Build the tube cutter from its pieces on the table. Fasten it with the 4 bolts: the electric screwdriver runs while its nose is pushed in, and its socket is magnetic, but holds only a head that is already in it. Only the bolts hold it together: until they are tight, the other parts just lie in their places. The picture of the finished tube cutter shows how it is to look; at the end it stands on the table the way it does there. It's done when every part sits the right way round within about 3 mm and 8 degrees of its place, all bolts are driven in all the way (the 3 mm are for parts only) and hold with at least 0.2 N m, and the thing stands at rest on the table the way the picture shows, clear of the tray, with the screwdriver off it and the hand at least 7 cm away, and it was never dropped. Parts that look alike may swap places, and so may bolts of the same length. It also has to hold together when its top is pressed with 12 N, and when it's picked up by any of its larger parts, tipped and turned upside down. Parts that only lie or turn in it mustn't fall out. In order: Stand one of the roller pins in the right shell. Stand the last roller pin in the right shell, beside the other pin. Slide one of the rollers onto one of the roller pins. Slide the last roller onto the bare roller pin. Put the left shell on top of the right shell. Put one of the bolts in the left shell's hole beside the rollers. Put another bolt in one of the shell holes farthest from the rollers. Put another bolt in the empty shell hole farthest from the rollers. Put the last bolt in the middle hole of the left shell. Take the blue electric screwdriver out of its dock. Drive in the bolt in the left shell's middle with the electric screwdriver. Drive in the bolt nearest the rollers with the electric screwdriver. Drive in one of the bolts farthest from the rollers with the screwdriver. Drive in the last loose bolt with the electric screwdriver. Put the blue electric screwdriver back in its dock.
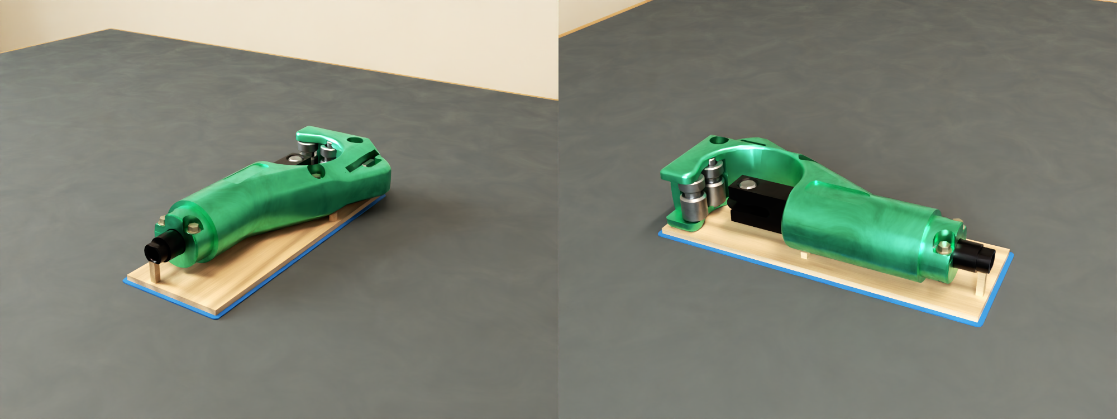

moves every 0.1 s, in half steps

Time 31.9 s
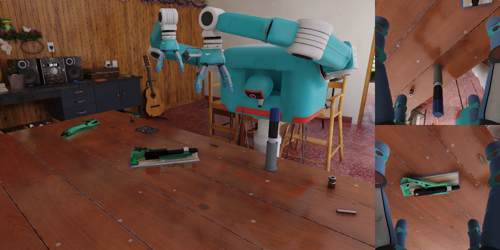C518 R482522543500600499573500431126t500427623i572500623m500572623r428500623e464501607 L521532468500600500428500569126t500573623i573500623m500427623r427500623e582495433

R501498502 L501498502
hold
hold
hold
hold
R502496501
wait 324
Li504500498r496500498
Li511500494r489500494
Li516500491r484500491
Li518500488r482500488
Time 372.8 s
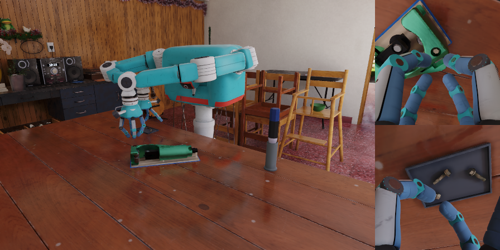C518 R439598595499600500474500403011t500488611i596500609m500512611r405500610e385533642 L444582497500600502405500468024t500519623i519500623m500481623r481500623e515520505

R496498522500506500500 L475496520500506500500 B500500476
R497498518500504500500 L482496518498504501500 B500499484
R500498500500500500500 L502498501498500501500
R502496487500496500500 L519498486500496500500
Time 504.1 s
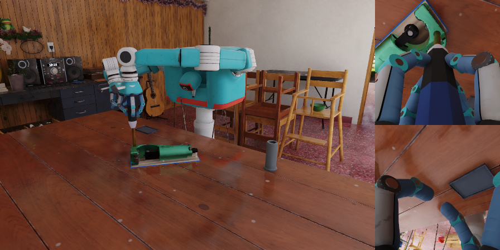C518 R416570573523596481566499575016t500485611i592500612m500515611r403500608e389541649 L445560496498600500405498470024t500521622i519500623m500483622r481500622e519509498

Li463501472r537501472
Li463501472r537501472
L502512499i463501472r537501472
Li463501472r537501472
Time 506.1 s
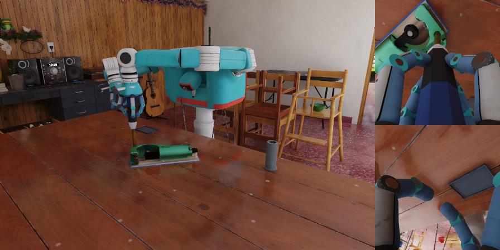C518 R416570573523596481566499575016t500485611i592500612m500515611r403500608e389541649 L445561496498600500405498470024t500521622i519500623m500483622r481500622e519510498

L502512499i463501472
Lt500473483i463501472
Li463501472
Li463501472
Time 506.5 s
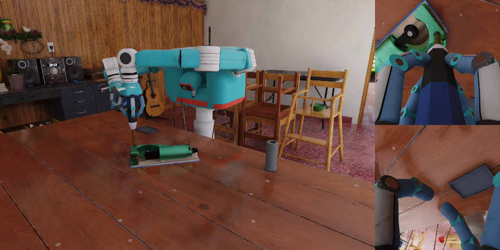C518 R416570573523596481566499575016t500485611i592500612m500515611r403500608e389541649 L445561496498600500405498470024t500521622i519500623m500483622r481500622e519510498

L502512501i463501472
Li463501472
L502512499i463501472
Li463501472
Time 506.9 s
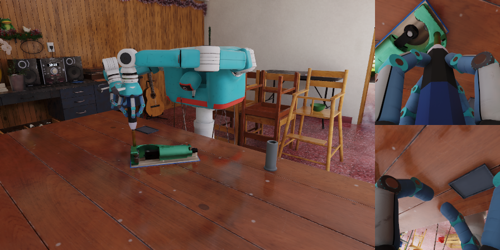C518 R416570573522596481566499575016t500485611i592500612m500515611r403500608e389541649 L445561496498600500405498470025t500521622i519500623m500483622r481500622e519510497

Li463501472
Li463501472
Li463501472
Li463501472
Li463501472
Li463501472
Li463501472
Li463501472
Li463501472
Li463501472
Li463501472
Li463501472
Li463501472
Li463501472
Li463501472
Li463501472
Li463501472
Li463501472
Li463501472
Li463501472
Li463501472
Li463501472
Li463501472
Li463501472r537501471
Li463501472r537501471
Li463501472r537501472
Li463501472r537501472
Li463501472r537501472
Li463501472r537501472
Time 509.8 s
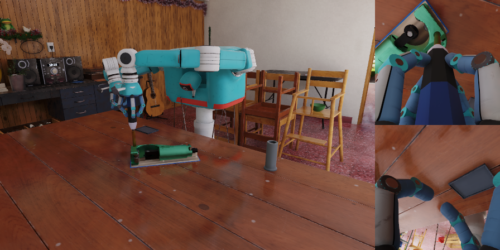C518 R416570573522596481566500575016t500485611i592500612m500515611r403500608e389541649 L445561496498600500405498470025t500521622i519500623m500483622r481500622e519510497

Li463501472r537501472
Li463501472r537501472
Li463501472r537501472
Li463501472r537501472
Li463501472r537501472
Li463501472r537501472
Li463501472r537501472
Li463501472r537501472
Li463501472r537501472
Li463501472r537501472
Li463501472m500535474r537501472
L502504499i463501472r537501472
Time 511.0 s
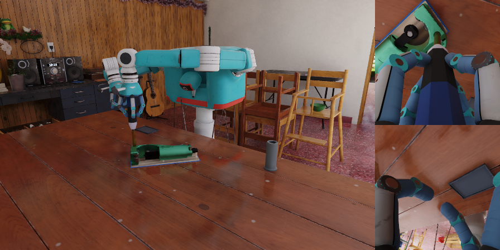C518 R416570573522596481566500575016t500485611i592500612m500515611r403500608e389541649 L445561496498600500405498470025t500521622i519500623m500483622r481500622e519510497

L502488499i463501472r537501472
L504466501i463501472r537501472
L509448502i463501472r537501471
L528444504i463501472r537501471
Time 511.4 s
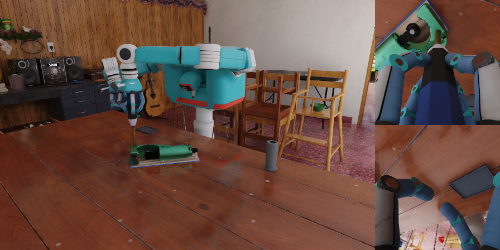C518 R416570573523596481566499575016t500485611i592500612m500515611r403500608e388541649 L446555496498600500405498470025t500521622i519500623m500483622r481500623e519507497

L557470508i463501472r537501471
L579488506i463501472r537501471e573486458
Re500500500 L592492506i463501472r537501471
L598492509i463501472r537501471
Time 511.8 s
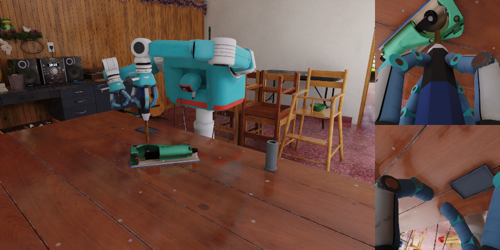C518 R416570573523596481566499575016t500485611i592500612m500515611r403500608e388542649 L462552497498600500405498470025t500521622i519500623m500483622r481500623e534503489

L601490510i463501472r537501471e590498465
L603500509501500498500i463501472r537501471
L600496508i463501472r537501471
L600498508i463501472r537501471
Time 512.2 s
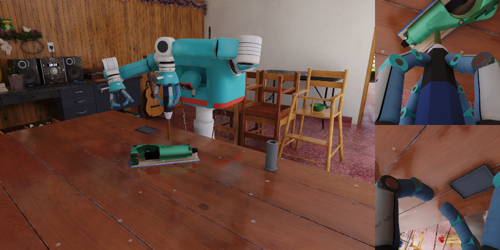C518 R416570573523596481566499575016t500485611i592500612m500515611r403500608e389541650 L481552498498600500405498470025t500521622i519500623m500483622r481500623e555502483

L596496509i463501472r537501471
L577500507i463501472r537501471
L548506507i463501472r537501471
L523506506i463501472r537501471
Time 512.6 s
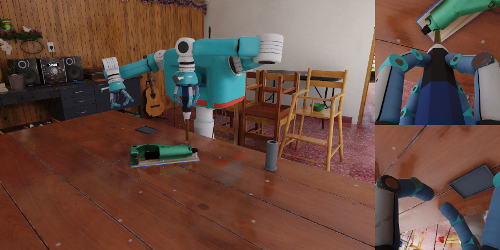C518 R416570573523596481566499575016t500485611i592500612m500515611r403500608e389541650 L500553500499600500405499470024t500521622i519500623m500483622r481500623e571502482

L509500502i463501472r537501471
Li463501472r537501471
Li463501472r537501471
Li463501472r537501471
Li463501472r537501471
Li463501472r537501471
Li463501472r537501471
Li463501472r537501471
Li463501472r537501471
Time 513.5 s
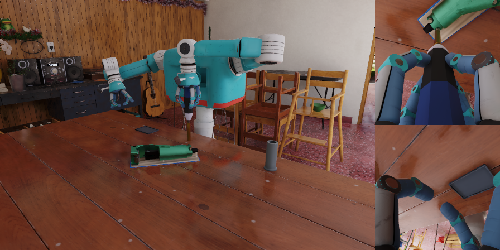C518 R416570573523596481566499575016t500485611i592500612m500515611r403500608e389541650 L501554500499600500405499470024t500521622i519500623m500483622r481500623e572502482

Li463501472r537501471
Li463501472r537501471
Li463501472r537501471
Li463501472r537501471
Li463501472r537501471
Li463501472r537501471
Li463501472r537501471
Li463501472r537501471
Li463501472r537501471
Li463501472r537501471
Li463501472r537501471
Li463501472r537501471
L501500504i463501472r537501471
L501508504i463501472r537501471
L501512502i463501472r537501471
L501512502i463501472r537501471
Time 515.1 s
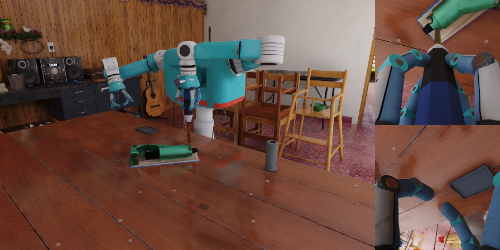C518 R416570573523596481566499575016t500485611i592500612m500515611r403500608e389541650 L501556500499600500405499470024t500521622i519500623m500483622r481500623e571503482

L501506502i463501472r537501471
Li463501472r537501471
Li463501472r537501471
Li463501472r537501471
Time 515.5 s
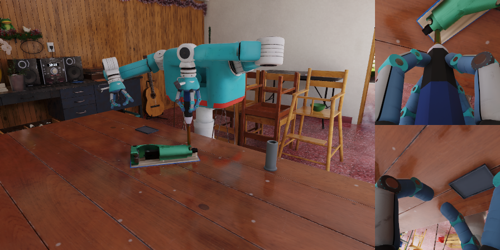C518 R416570573523596481566499575016t500485611i592500612m500515611r403500608e389541650 L501558500499600500405499470024t500521622i519500623m500483622r481500623e571504482

Li463501472r537501471
Li463501472r537501471
L501500502i463501472r537501471
L501506502i463501472r537501471
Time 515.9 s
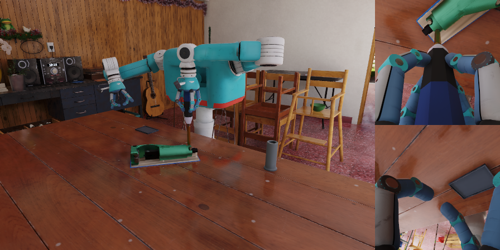C518 R416570573523596481566499575016t500485611i592500612m500515611r403500608e389541650 L501558500499600500405499470024t500521622i519500623m500483622r481500623e571504482

L502510501i463501473r537501472
Li463501473r537501472
L502506501i463501473r537501472
L502504501i463501472r537501471
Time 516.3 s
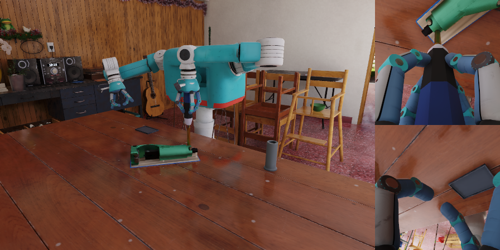C518 R416570573523596481566499575016t500485611i592500612m500515611r403500608e389541650 L501559500499600500405499470024t500521622i519500623m500483622r481500623e571505482

L501506502i463501472r537501471
Li463501472r537501471
L502506499i463501472r537501471
L502506499i463501472r537501471
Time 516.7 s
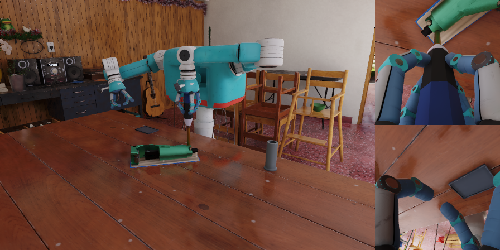C518 R416570573523596481566499575016t500485611i592500612m500515611r403500608e389541650 L501560500499600500405499470024t500521622i519500623m500483622r481500622e571505482

L502508501i463501472r537501471
Li463501472r537501471
L502508501i463501473r537501472
Li463501472r537501472
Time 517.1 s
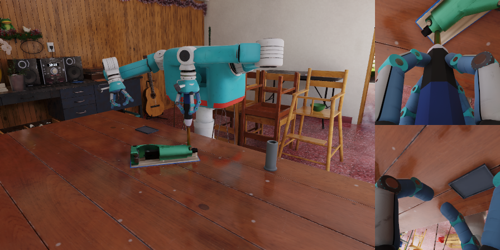C518 R416570573523596481566499575016t500485611i592500612m500515611r403500608e389541650 L501560501499600500405499470024t500521622i519500623m500483622r481500622e571506482

L502508499i463501472r537501471
L502510499i463501472r537501471
Li463501472r537501471
Li463501472r537501472
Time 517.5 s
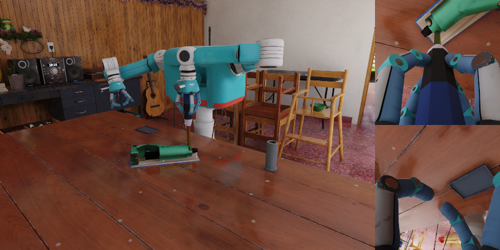C518 R416570573523596481566499575016t500485611i592500612m500515611r403500608e389541650 L501561500499600500405499470024t500521622i519500623m500483622r481500622e571506482

Li463501472r537501472
Li463501472r537501471
Li463501472r537501471
L502510501i463501473r537501472
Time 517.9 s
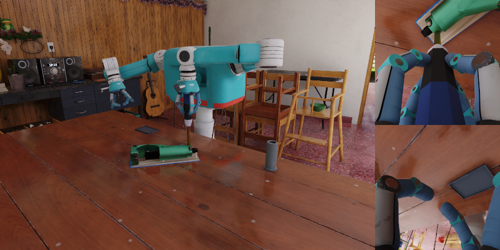C518 R416570573523596481566499575016t500485611i592500612m500515611r403500608e389541650 L501561500499600500405499470024t500521622i519500623m500483622r481500622e571506481

Li463501473r537501472
Li463501472r537501472
Li463501472r537501471
Li463501472r537501471
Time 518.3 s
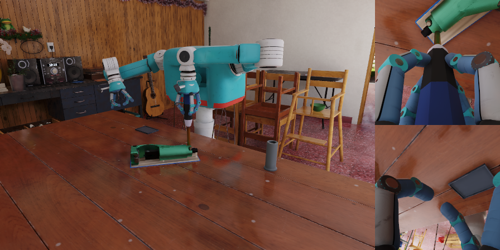C518 R416570573523596481566499575016t500485611i592500612m500515611r403500608e389541650 L501561501499600500405499470024t500521622i519500623m500483622r481500622e571506481

L502510499i463501473r537501472
Li463501472r537501472
Li463501472r537501472
L502510501i463501472r537501471
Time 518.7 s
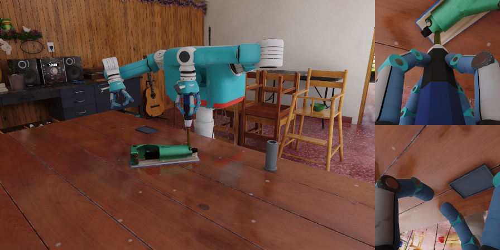C518 R416570573523596481566499575016t500485611i592500612m500515611r403500608e389541650 L501561500499600500405499470024t500521622i519500623m500483622r481500623e571506481

Li463501472r537501471
Li463501472r537501472
Li463501472r537501472
Li463501472r537501472
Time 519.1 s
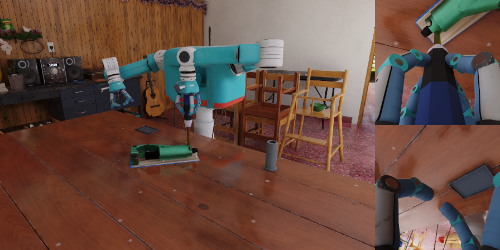C518 R416570573523596481566499575016t500485611i592500612m500515611r403500608e389541650 L501561501499600500405499470024t500521622i519500623m500483622r481500623e571506481

L502510499i463501473r537501472
Li463501473r537501472
Li463501472r537501471
L502510501i463501472r537501471
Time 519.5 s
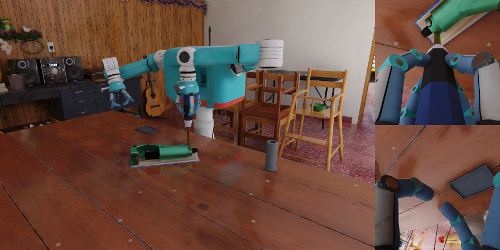C518 R416570573523596481566499575016t500485611i592500612m500515611r403500608e389541650 L501561500499600500405499470024t500521622i519500623m500483622r481500622e571506481

Li463501472r537501472
Li463501472r537501472
Li463501472r537501472
L502510499i463501473r537501472
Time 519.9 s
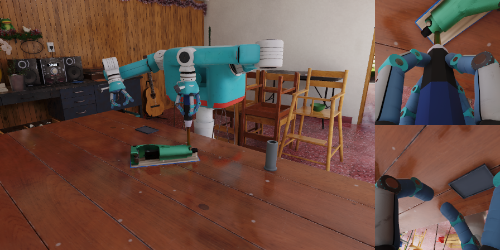C518 R416570573523596481566499575016t500485611i592500612m500515611r403500608e389541650 L501562501499600500405499470024t500521622i519500623m500483622r481500623e571506481

Li463501473r537501472
Li463501472r537501472
L502510501i463501472r537501472
Li463501472r537501472
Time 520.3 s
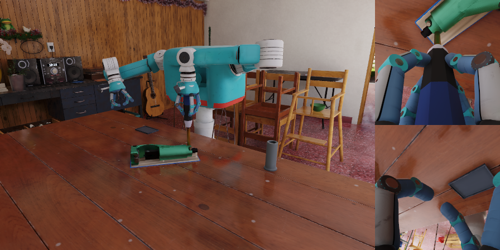C518 R416570573523596481566499575016t500485611i592500612m500515611r403500608e389541650 L501562500499600500405499470024t500521622i519500623m500483622r481500622e571506481

Li463501473r537501472
L502510501i463501473r537501472
Li463501472r537501472
Li463501472r537501472
Li463501473r537501472
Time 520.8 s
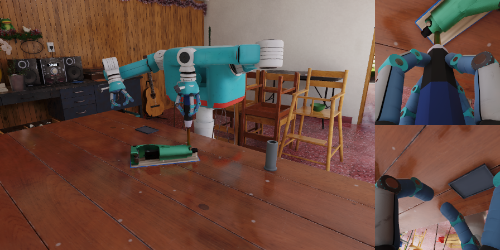C518 R416570573523596481566499575016t500485611i592500612m500515611r403500608e389541650 L501562501499600500405499470024t500521622i519500623m500483622r481500622e571506481

Li463501473r537501472
Li463501472r537501472e494606495
Li463501472r537501472
Lt500474484m500535473
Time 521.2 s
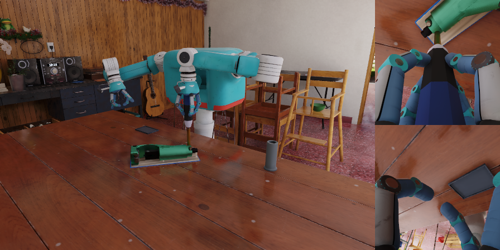C518 R416570573523596481566499575016t500485611i592500612m500515611r403500608e388542649 L501562501499600500405499470024t500521622i519500623m500483622r481500622e570518481

hold
L502510501
hold
hold
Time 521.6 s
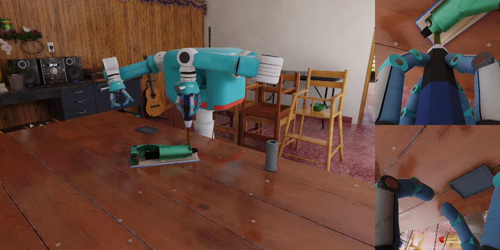C518 R416570573522596481566500575016t500485611i592500612m500515611r403500608e388542649 L501562500499600500405499470024t500521622i519500623m500483622r481500622e570519481

hold
L502502501
L502488501
L500470500
L500452500
